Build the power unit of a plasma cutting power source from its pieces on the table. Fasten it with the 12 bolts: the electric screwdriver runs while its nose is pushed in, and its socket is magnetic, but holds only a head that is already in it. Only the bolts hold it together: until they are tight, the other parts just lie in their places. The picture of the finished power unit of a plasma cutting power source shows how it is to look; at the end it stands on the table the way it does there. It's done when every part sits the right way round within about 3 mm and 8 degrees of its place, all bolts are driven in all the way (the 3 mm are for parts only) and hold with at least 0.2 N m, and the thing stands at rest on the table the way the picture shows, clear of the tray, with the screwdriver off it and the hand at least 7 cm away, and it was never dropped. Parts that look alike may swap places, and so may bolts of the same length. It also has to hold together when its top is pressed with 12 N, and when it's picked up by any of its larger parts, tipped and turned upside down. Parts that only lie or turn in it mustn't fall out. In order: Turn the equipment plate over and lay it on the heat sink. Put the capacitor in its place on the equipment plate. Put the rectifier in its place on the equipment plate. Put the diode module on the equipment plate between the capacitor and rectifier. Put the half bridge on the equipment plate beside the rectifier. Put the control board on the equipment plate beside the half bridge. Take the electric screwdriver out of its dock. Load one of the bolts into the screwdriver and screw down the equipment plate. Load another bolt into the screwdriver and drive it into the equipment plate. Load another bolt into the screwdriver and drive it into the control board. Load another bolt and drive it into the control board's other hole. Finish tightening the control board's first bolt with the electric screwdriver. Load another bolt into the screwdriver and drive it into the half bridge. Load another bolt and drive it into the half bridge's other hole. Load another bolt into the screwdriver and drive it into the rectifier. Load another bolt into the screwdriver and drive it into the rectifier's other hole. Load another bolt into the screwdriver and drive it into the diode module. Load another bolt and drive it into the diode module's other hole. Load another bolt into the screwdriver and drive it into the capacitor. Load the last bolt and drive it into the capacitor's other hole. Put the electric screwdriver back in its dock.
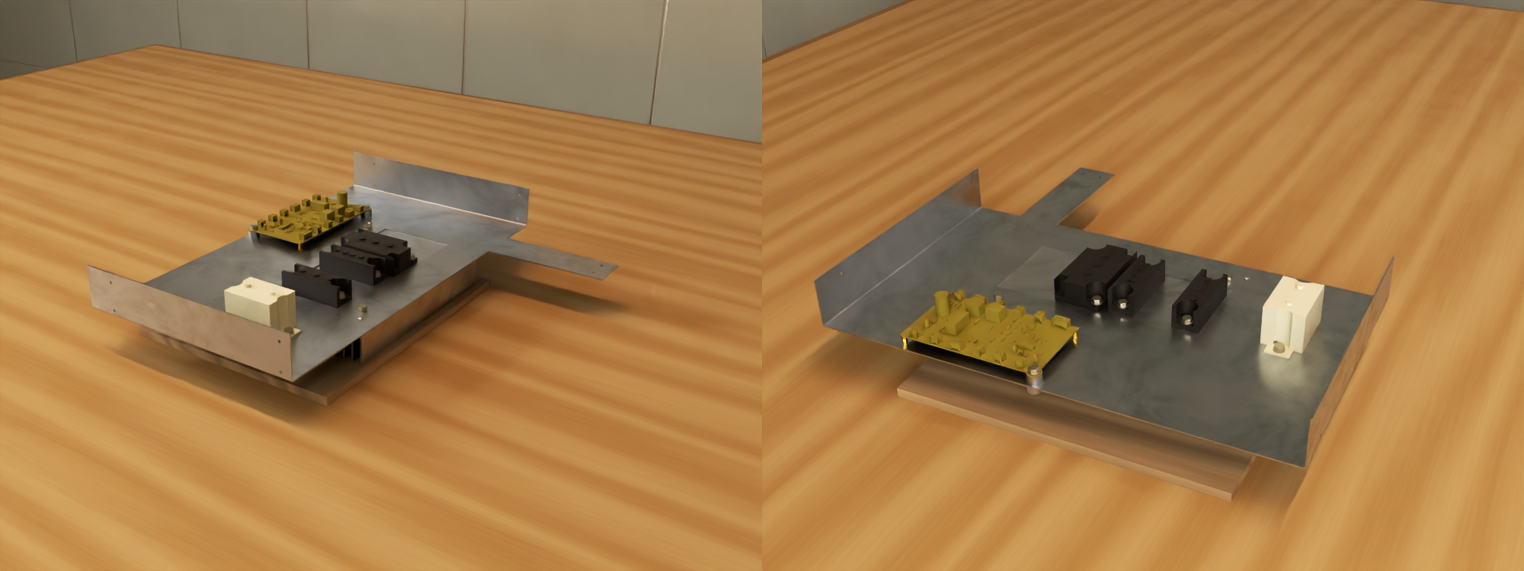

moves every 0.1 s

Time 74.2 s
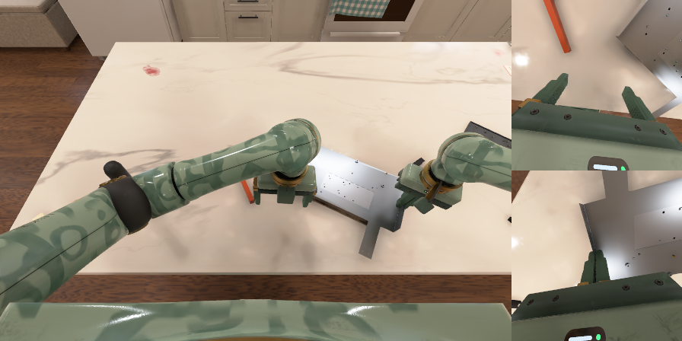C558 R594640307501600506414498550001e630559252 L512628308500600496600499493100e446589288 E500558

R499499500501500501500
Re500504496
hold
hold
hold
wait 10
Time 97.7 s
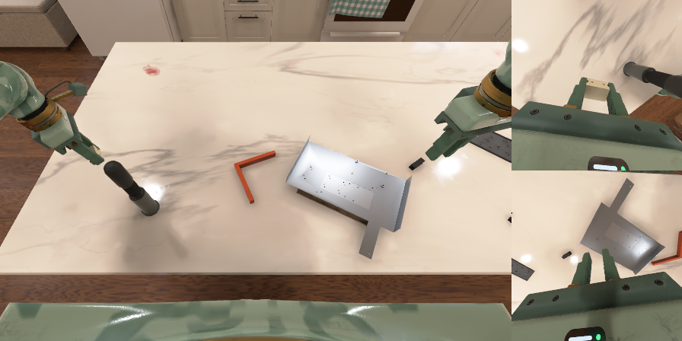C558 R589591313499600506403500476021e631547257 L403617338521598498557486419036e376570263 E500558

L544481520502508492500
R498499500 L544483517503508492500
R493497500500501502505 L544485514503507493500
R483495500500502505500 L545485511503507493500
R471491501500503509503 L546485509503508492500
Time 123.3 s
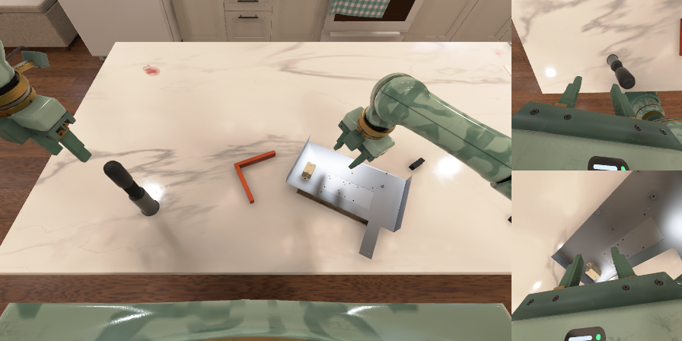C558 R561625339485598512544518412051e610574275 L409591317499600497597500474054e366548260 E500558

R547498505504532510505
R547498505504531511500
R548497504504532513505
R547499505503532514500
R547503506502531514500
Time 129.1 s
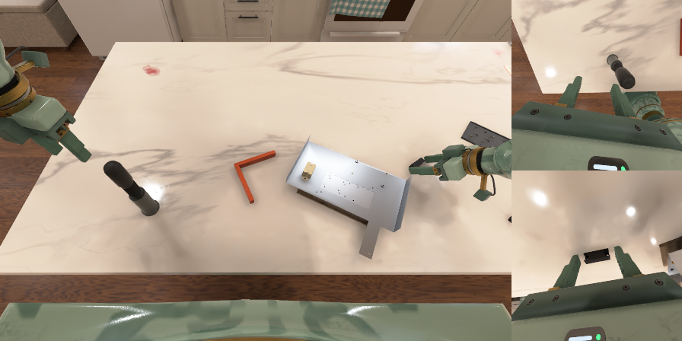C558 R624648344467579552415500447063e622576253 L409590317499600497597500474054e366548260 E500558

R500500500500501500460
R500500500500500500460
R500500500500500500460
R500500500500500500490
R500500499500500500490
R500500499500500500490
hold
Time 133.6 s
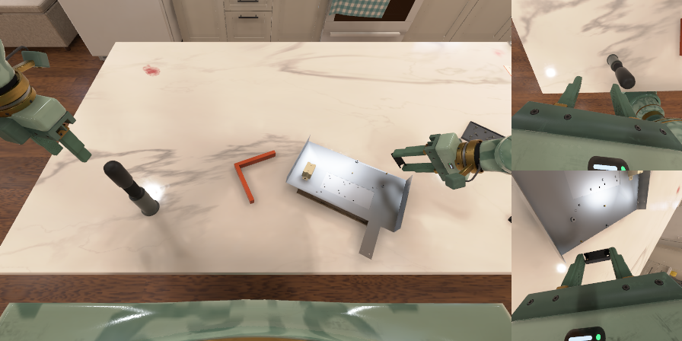C558 R593628332454574549439433544045e632561243 L409591317499600496597500474054e366548260 E500558

R465495487477528526500
R466496488476527525500
R465498488475527526500
R465499488474526526500
R466501487473525525500
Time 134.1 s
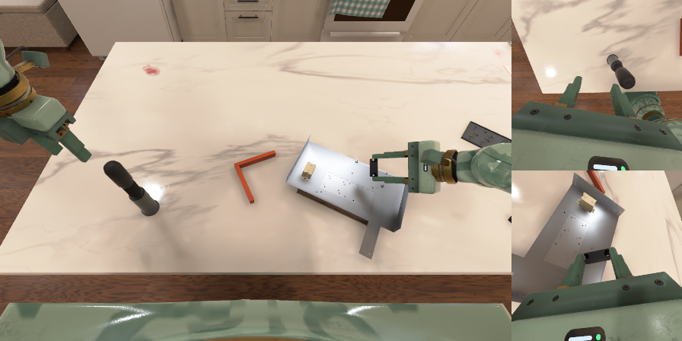C558 R572625326442570543506451587045e632561243 L409591317499600496597500474054e366548260 E500558

R467502487473523524500
R470505488476520521500
R475509491479517517500
R483513494486511511500
R491516496493505506500
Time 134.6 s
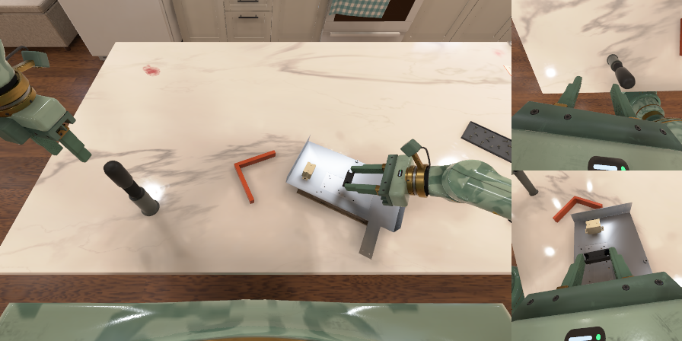C558 R558628321432563537547499588045e630566245 L409591317499600497597500474054e366548260 E500558

R498515498497502502500
R500513499
R501508499
R500504499
hold
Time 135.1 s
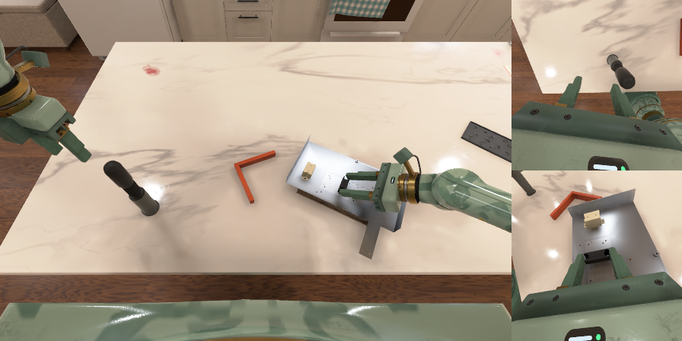C558 R557634320431563536548502588045e628570245 L409590317499600497597500474054e366548260 E500558

hold
R501500500
hold
hold
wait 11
R500501500
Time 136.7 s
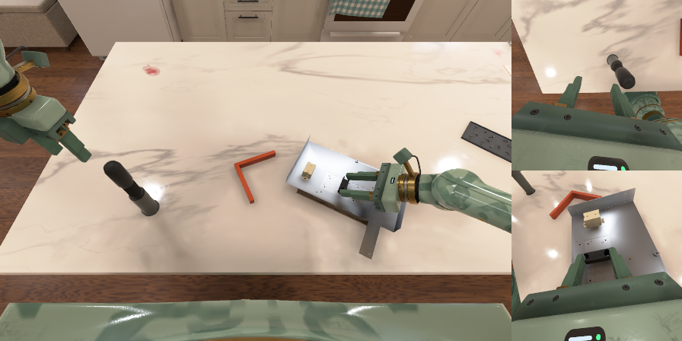C558 R557634321431563536548502588045e628570245 L409591317499600497597500474054e366548260 E500558

R500502501
R500503501501501500500
R500504501
R500504500
hold
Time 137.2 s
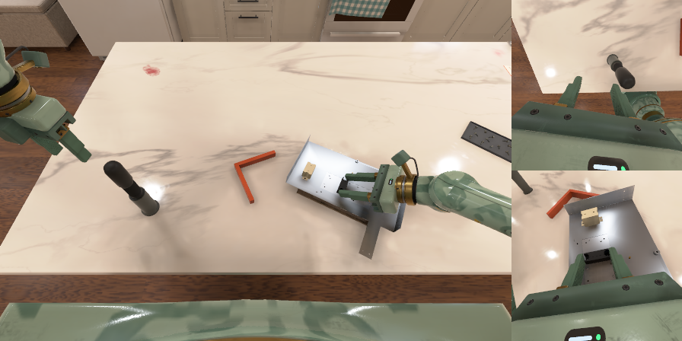C558 R557636321432563537549501587045e627571245 L409591317499600497597500474054e366548260 E500558

R500501499
hold
hold
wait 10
R500500500500500500514
R500500500500500500509
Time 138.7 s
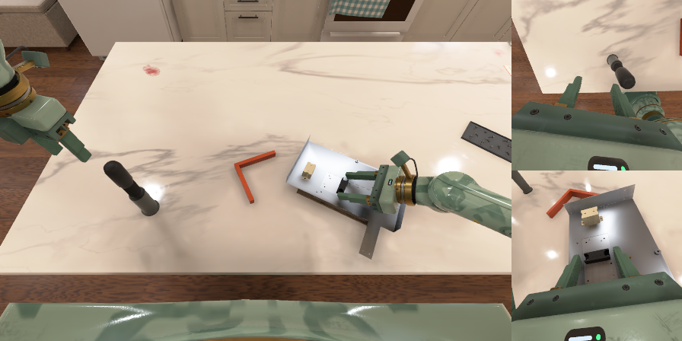C558 R557637321432563537549501587059e627572245 L409590317499600497597500474054e366548260 E500558

hold
hold
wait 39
R500499499
R501495499
R501490500
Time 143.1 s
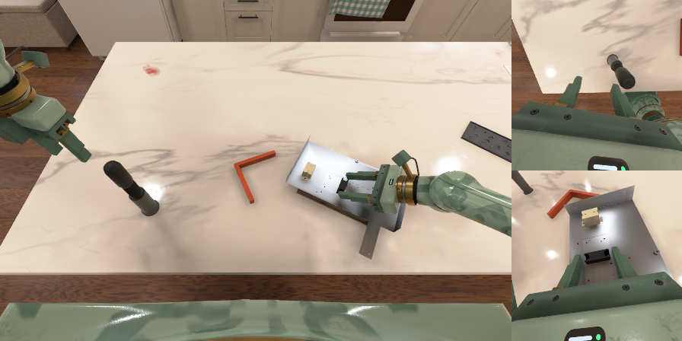C558 R557635321432563537549501587054e627571245 L409591317499600496597500474054e366548260 E500558

R500483500
R499476499
R499471500
R500472500
R500479500
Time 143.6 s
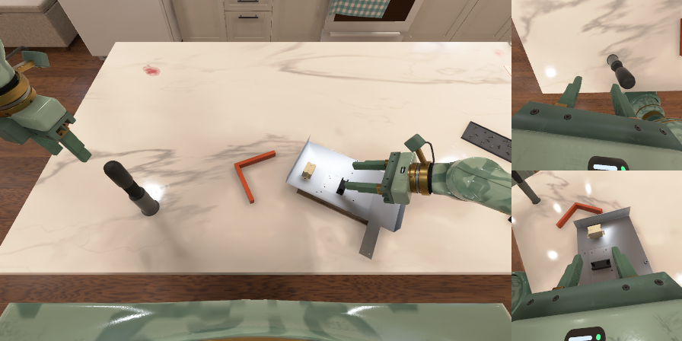C558 R557622321432563537549501587054e631563245 L409591317499600497597500474054e366548260 E500558

R500487500
R499494499
hold
hold
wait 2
B500498500
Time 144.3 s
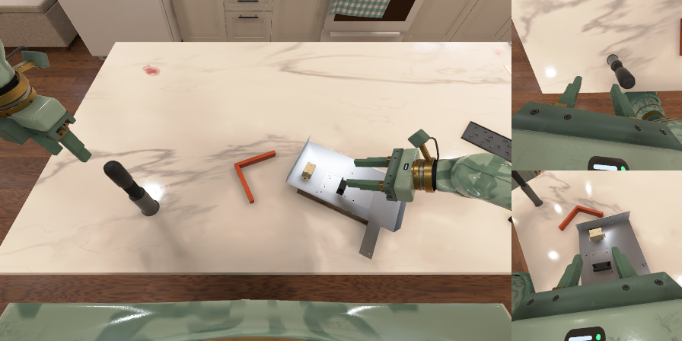C558 R557620321432563537549501587054e632561244 L409591317499600497597500474054e366548260 E500558

B501493500
R501500500 B502486500
B503477500
B504469500
B505462500
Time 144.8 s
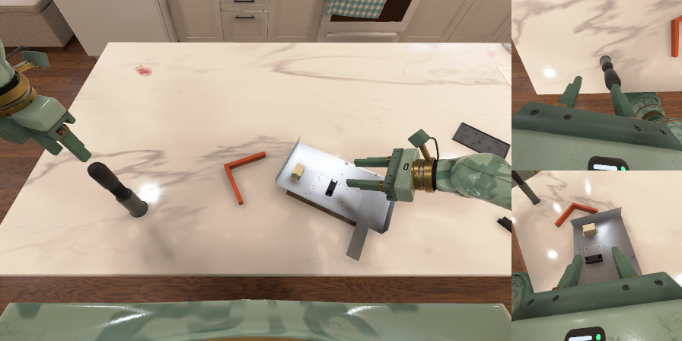C558 R557620321432563537549501587054e632561244 L409591317499600497597500474054e367548260 E500558

B506456499
B507450499
B508445500
B508441500
B508438500
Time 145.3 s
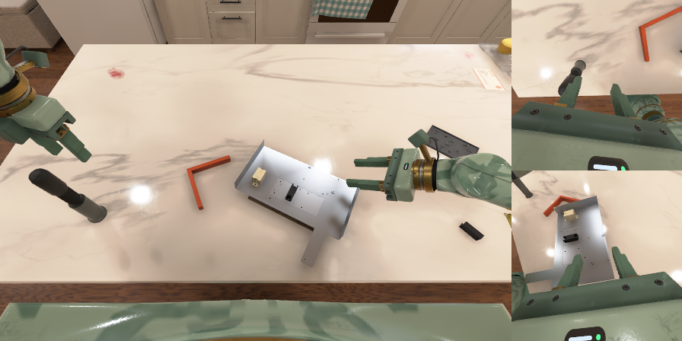C558 R557620321432563537549501587054e632561244 L409591317499600496597500474054e366548260 E500558

B508437500
B508437499
B508440499
B508440500
B508443500
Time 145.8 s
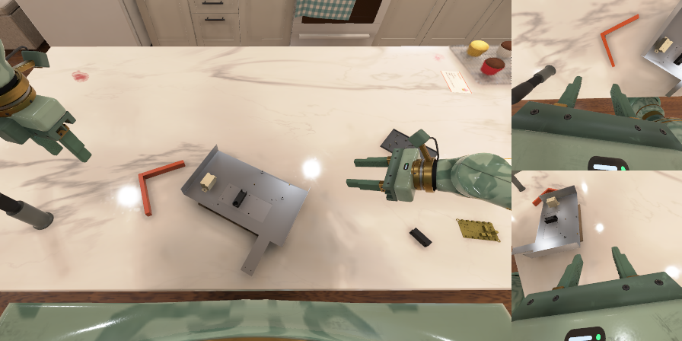C558 R557620321432563537549501587054e632561244 L409591317499600496597500474054e367548260 E500558

B507449499
B506453499
B506459500
B505466500
B504473500
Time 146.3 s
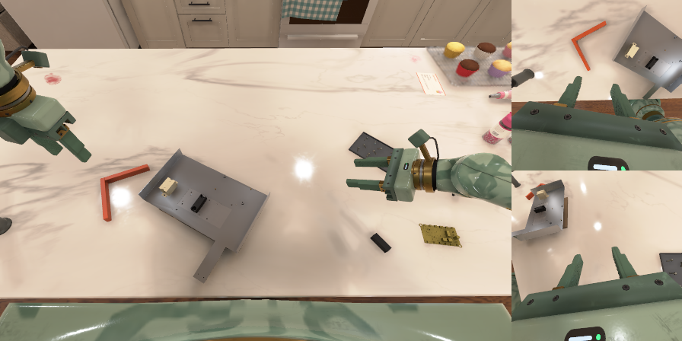C558 R557620321432563537549501587054e631561244 L409590317499600496597500474054e366548260 E500558

B502482500
B501491500
hold
hold
hold
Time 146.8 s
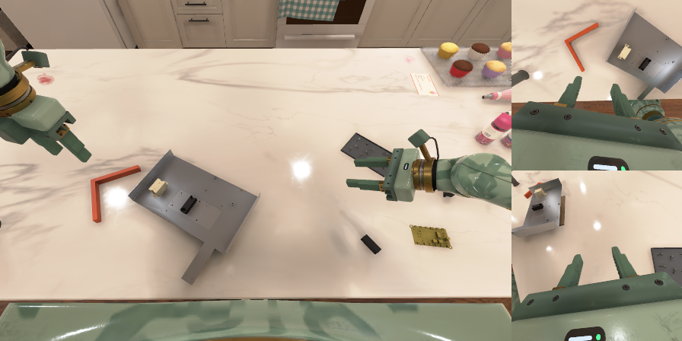C558 R557620321432563537549501587054e632561244 L409591317499600497597500474054e367548260 E500558

hold
hold
hold
hold
hold
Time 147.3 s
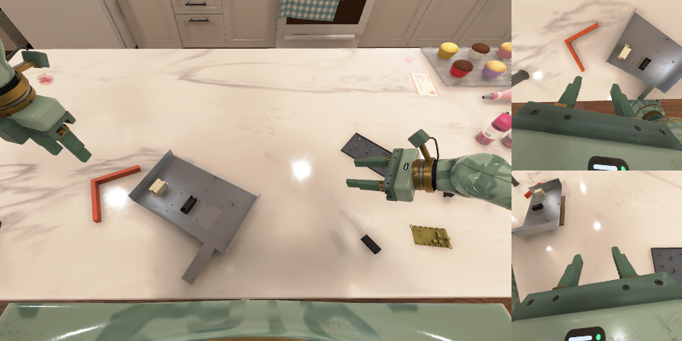C558 R557620321432563537549501587054e632561244 L409590317499600497597500474054e366548260 E500558

hold
hold
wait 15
R500499499502498499500
R501499497504494497500
R502500494509487493504
